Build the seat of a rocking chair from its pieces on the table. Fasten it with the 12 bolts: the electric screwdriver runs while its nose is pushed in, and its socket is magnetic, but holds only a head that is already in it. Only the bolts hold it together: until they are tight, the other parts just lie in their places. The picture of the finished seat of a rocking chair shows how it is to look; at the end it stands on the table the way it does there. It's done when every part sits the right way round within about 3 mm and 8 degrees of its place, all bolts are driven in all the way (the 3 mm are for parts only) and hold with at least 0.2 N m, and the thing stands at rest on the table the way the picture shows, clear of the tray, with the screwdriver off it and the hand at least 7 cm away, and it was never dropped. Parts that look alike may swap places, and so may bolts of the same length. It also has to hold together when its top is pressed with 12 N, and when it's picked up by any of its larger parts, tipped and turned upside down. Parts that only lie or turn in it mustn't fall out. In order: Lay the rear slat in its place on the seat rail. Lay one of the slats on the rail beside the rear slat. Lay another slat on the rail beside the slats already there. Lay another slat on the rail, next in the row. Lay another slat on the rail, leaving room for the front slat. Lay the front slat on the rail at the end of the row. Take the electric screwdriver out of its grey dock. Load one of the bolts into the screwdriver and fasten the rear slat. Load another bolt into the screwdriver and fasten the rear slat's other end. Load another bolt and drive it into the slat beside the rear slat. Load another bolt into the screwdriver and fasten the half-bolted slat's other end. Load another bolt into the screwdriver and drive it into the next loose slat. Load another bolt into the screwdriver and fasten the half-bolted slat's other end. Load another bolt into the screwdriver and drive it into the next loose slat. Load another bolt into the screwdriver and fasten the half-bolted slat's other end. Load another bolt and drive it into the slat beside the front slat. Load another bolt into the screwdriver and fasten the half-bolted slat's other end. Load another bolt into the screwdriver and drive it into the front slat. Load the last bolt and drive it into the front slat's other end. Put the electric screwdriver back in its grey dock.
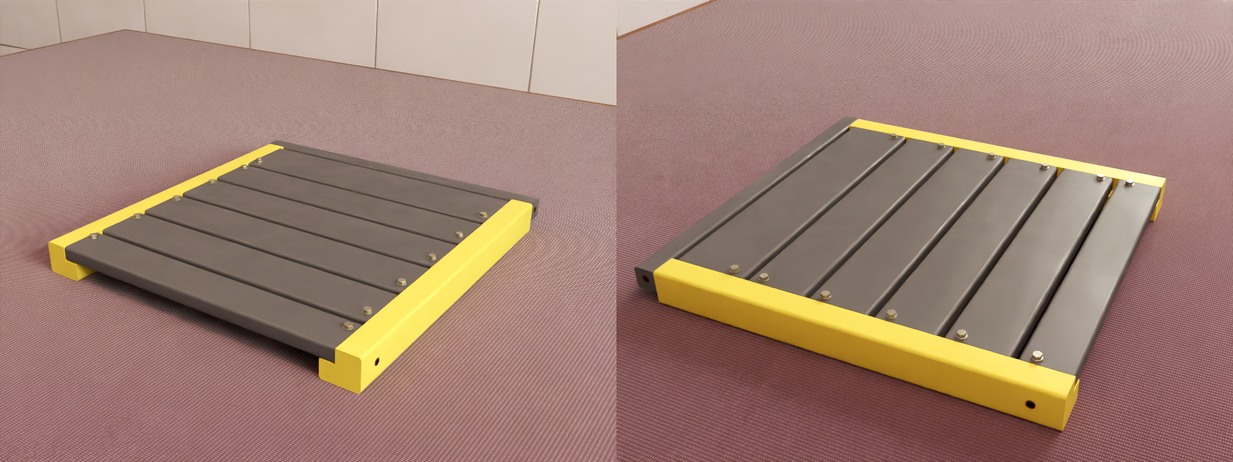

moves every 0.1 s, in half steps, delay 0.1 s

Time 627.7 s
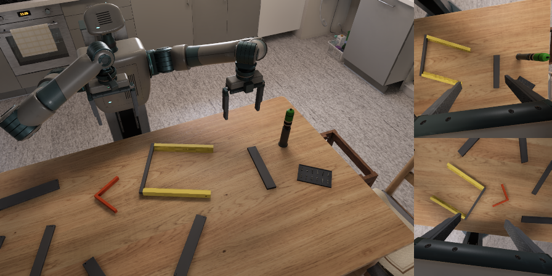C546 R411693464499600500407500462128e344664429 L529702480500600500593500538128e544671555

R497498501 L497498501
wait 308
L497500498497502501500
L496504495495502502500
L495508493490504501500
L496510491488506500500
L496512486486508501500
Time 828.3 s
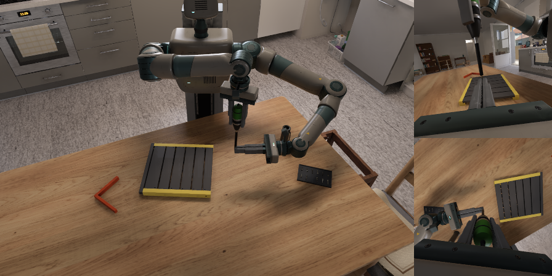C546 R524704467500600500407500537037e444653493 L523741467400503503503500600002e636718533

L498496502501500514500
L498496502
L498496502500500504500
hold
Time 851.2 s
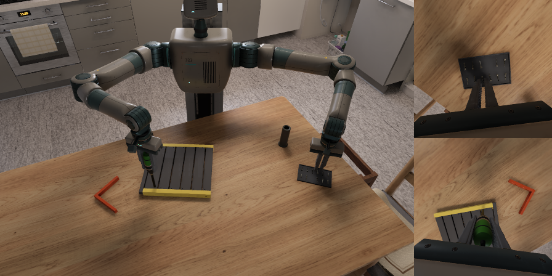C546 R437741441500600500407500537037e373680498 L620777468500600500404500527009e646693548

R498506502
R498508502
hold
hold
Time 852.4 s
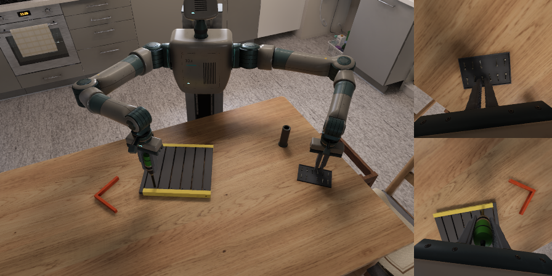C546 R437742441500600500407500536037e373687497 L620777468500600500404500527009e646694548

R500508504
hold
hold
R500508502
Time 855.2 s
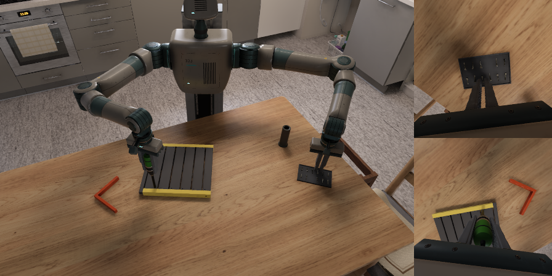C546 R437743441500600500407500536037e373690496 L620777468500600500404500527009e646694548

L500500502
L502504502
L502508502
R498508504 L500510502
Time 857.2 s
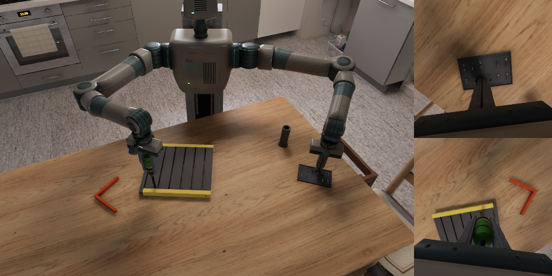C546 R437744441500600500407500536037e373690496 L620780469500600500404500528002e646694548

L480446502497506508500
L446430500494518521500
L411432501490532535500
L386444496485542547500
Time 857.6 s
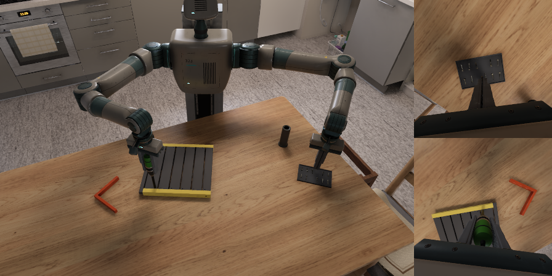C546 R437744441500600500407500536037e373690496 L613770468490599497407491536002e647693551

L372456495482548554500
L361460498482550558500
L357462499480548558500e497508492
L355464501476546558500
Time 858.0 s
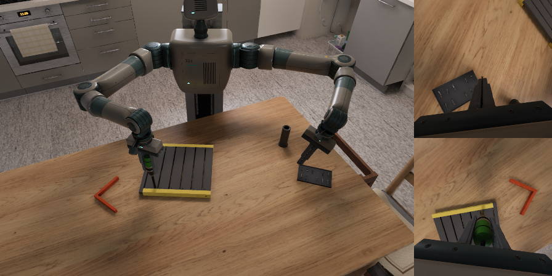C546 R437744441500600500407500536037e373690496 L590763468458590495428470563002e647695551

L355464501472544559500
L355462501468542559500
L355460499464540559500
L358460497460536558500e489530471
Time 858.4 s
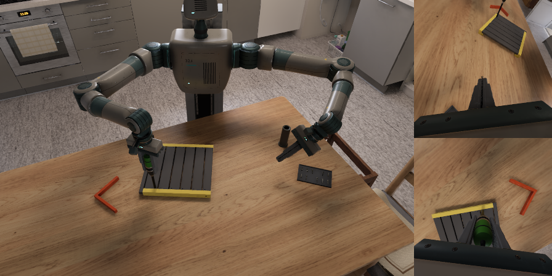C546 R437744441500600500407500536037e373690496 L566757468429570496459464584002e646698549

L360460498458532560500
L362460496456528560500
L364458496454526560500
L367458498454524558500
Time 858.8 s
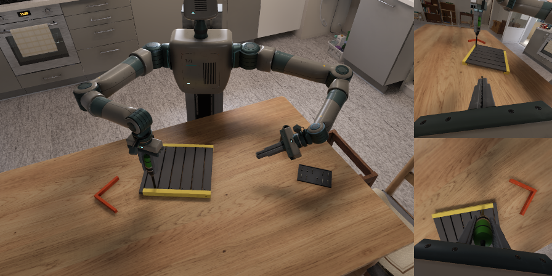C546 R437744441500600500407500536037e373690496 L542750467409540497487478597002e643705542

L381458500458520554500e465568446
L407462503467516543500
L437468504477510530500
L466480502486506517500
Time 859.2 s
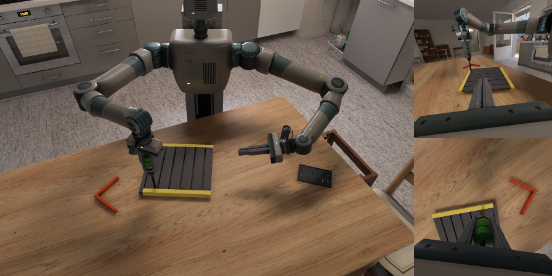C546 R437744441500600500407500536037e373690496 L525744467401515502501498600002e638715535

L484490502
hold
hold
hold
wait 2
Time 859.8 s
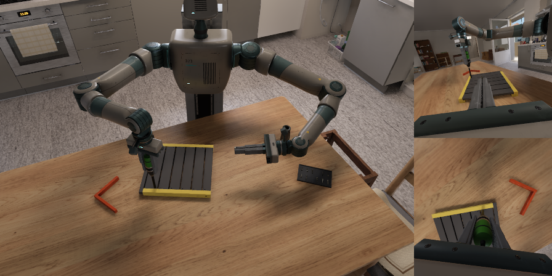C546 R437744441500600500407500536037e373690496 L523742467401511503503500600002e637717534

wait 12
R500502502
R500492502 L500496502
R502476502
R502458504
R523440508 L500496502
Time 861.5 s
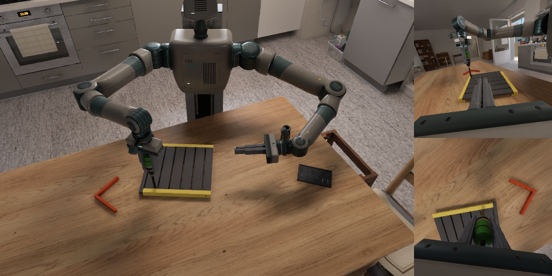C546 R437742441500600501407500536037e374689496 L523742467401511503503500600002e638716534

R555426516e537442488 L500494504
R584432525e558432480 L500494504
R606436529 L500494502
R613444532
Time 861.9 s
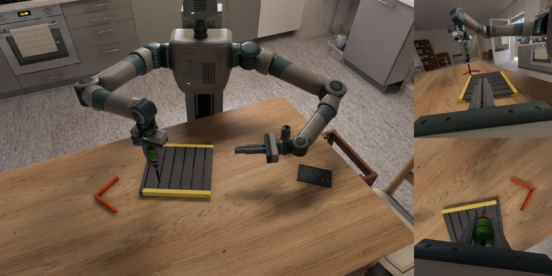C546 R447731444500600500407500536037e382679493 L523742467401511503503500600002e638716534

R613448534 L498496502
R611448534 L498496502
R611448536e590456485
R615450540e593438493
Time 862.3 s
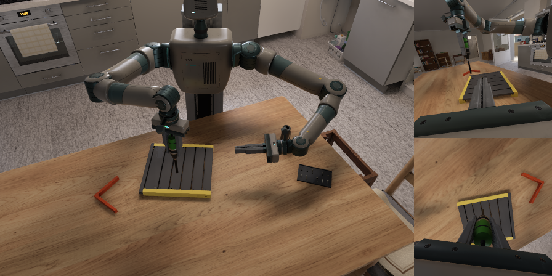C546 R467722449500600500407500537037e396672489 L523741467401511503503500600002e638716534

R618450542
R618450542
R617452540e605460499
R615450536
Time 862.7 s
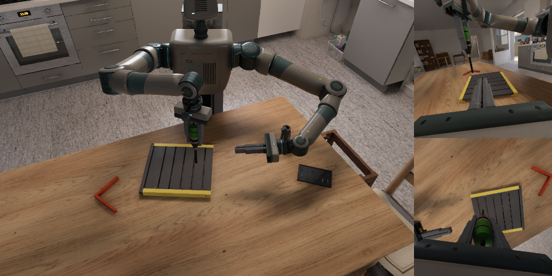C546 R488714456500600500407500537037e413663489 L523741467401511503503500600002e638716534

R613446534
R611446532
R611448532
R605460533
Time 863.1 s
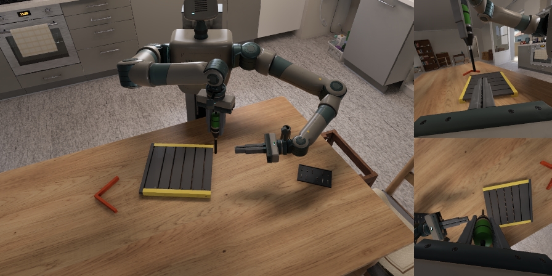C546 R508706461500600501407500537037e433656491 L523741467401511503503500600002e638716534

R597472534
R568492527
R535506516
R510512505
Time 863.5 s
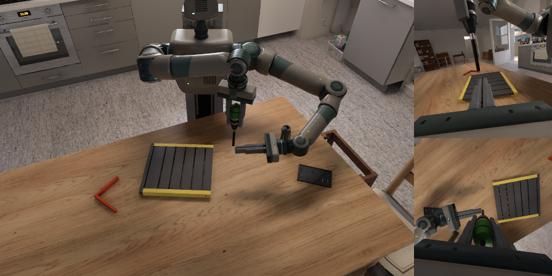C546 R523702466500600500407500537037e445655493 L523741467401511503503500600002e638716534

R500512502
R498506502
hold
hold
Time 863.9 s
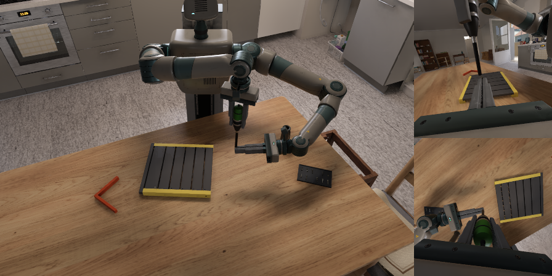C546 R524704466500600500407500537037e445656493 L523741467401511503503500600002e638716534

hold
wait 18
L498496500
L500496498
L501494494
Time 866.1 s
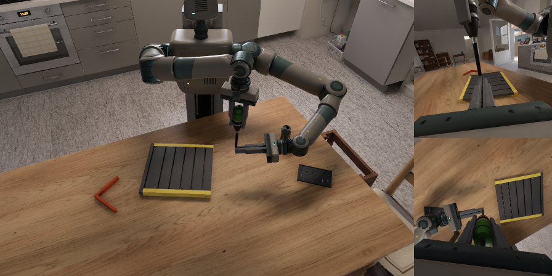C546 R524704466500600500407500537037e445656493 L523741467401511503503500600002e637716534

L500492496
L500490500
hold
L498492502
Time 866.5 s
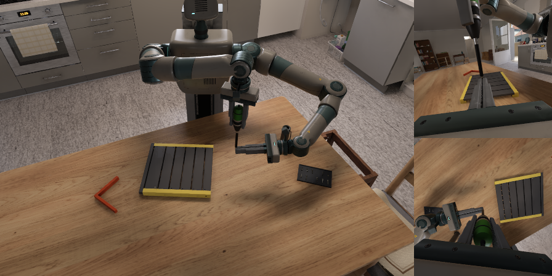C546 R524704466500600500407500537037e445656493 L524740466401511503503500600002e637716534

L498492502
L498490502
L498488502
L498484502
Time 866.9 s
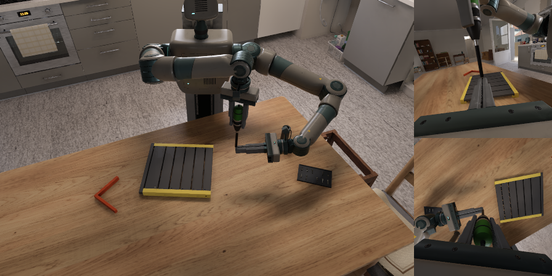C546 R524704466500600500407500537037e445656493 L524740466401512503503500600002e638715534

L498482502
L498482502
L498484504
L498486504
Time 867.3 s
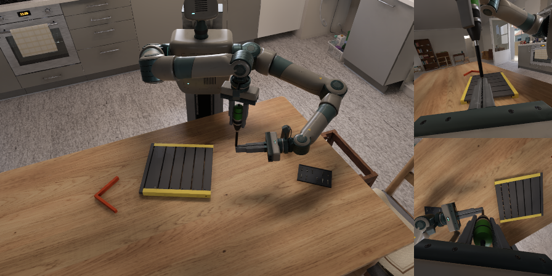C546 R524703466500600500407500537037e445655493 L524738466401512503503500600001e638714534

hold
hold
L500494502
L500496502
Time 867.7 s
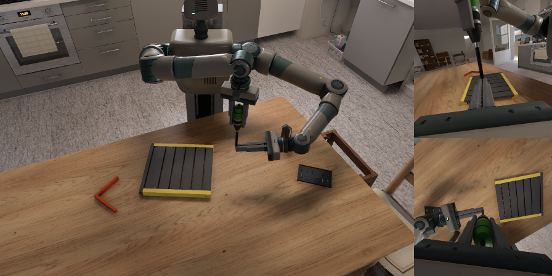C546 R524703466500600500407500536037e445656493 L524737466401512503503500600001e638714534

L500502502
L498504502
hold
L498500502
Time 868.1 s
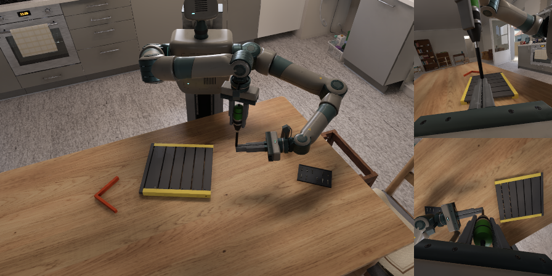C546 R524704466501600500407500536037e445656493 L524738466401512503503500600001e638715534

hold
L498498502
hold
hold
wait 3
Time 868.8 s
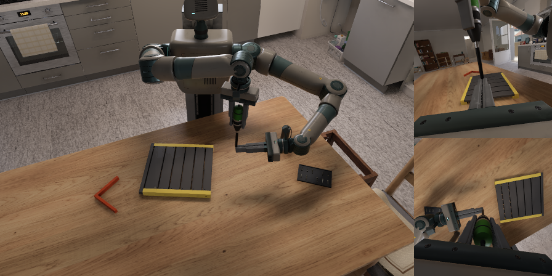C546 R524704466500600500407500537037e445656493 L524738466401511503503500600001e638715534

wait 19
L498498502500500500514
L498498502500500500509
hold
hold
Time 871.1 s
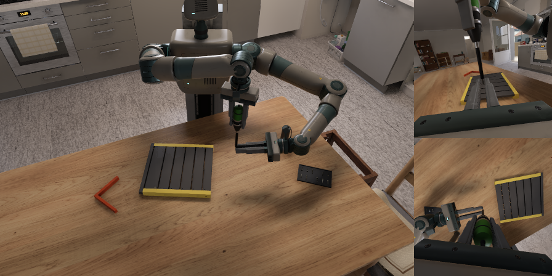C546 R524704466500600500407500537037e445656493 L524738466401511503503500600010e637715534

L500498504
L516500502502498498500
R498496504 L540504500505498494500
R483500512 L571514493514492481500e519468526
R462506522 L594526489526486466500
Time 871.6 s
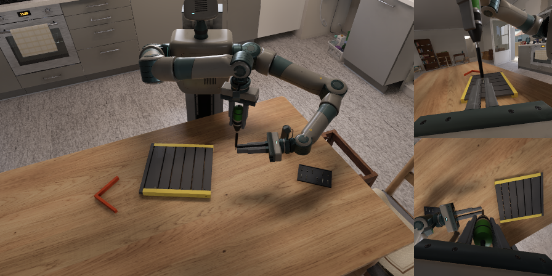C546 R524705466500600500407500537037e444656493 L528739466401513502502498600010e639713536

R428516535 L608536487537480454500
R399524544e389508485 L612542487544476444500
R380528550 L614546486546474440500
R372526553 L616546482546472440500
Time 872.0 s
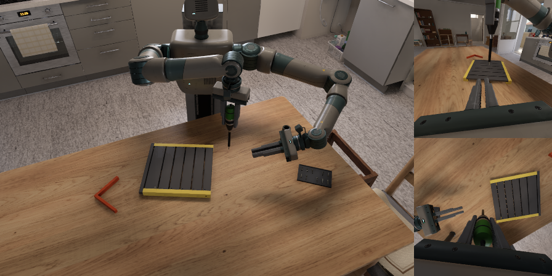C546 R512708471501600499407501537037e426657490 L547746463408540497487478597010e643703542

R374526555 L623550480544468440500
R377526558 L625550479540466440500
R380530556e382520514 L627546481536462439500e495460489
R378534556 L624542483534460439500
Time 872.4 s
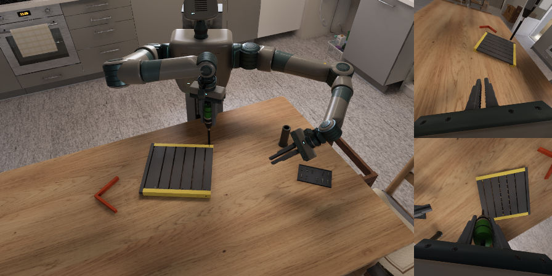C546 R491714480501600499407501537037e404660491 L568755460428569495459463584010e644697543

R376536554 L626538487530456441500
R376534556e380528534 L626536489526452440500
R375532558 L630536489522450440500
R375532558 L630534487520450440500e487474474
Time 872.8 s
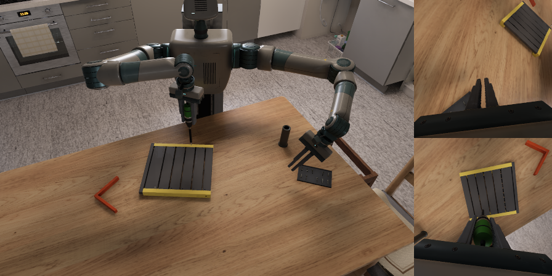C546 R470720489501600499407501536037e382665497 L590762457458590495427470562010e643692542

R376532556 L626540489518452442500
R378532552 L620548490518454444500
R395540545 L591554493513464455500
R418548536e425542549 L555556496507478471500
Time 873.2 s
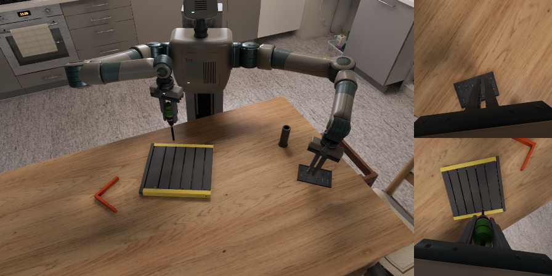C546 R449727498501600499407501537037e362671507 L612769455491600498407492535010e640689537

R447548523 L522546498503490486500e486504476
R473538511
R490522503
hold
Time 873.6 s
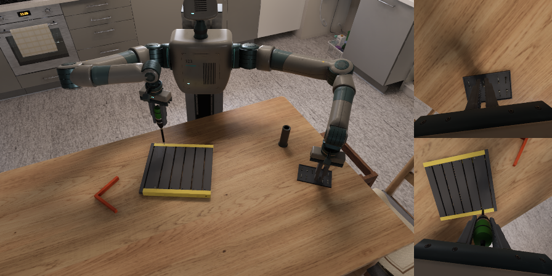C546 R440735502500600500407500537037e356676511 L617777454500600500404499528010e639690534

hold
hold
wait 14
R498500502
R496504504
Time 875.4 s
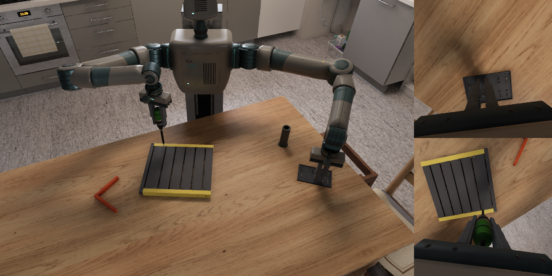C546 R440736502500600500407500537037e356676511 L616777454500600500404500528010e639690534

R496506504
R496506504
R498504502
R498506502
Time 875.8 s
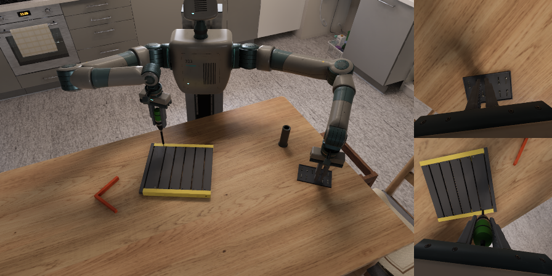C546 R440737502500600500407500536037e355678511 L616777454500600500404500528010e639690534

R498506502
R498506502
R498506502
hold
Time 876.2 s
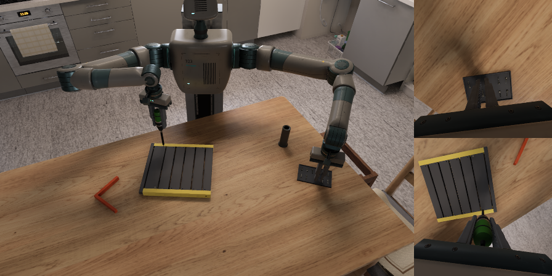C546 R440738502500600500407500537037e355678511 L617777454500600500404500528010e639690534

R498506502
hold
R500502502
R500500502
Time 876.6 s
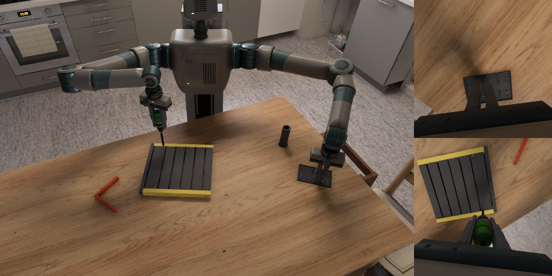C546 R439740502500600500407500536037e355679511 L616777454500600500404500528010e639690534

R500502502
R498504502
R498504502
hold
